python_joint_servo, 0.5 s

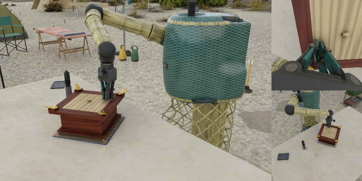R joints 111 13 74 110 -77 -71 56, 584 167 167, 4 2 -100, 60 -80 0, 6. Torso joints 573. Base. Camera 788 1321 661, -27 -89 -37, -96 30 -1
arm.servo_j([1.929, 0.219, 1.283, 1.917, -1.339, -1.246, 0.973])
arm.gripper.move(0.006)
torso.move(0.573)
base.move(0.000, 0.000, 0.000)

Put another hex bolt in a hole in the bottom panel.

arm.servo_j([1.928, 0.220, 1.279, 1.922, -1.342, -1.242, 0.975])
arm.gripper.move(0.000)
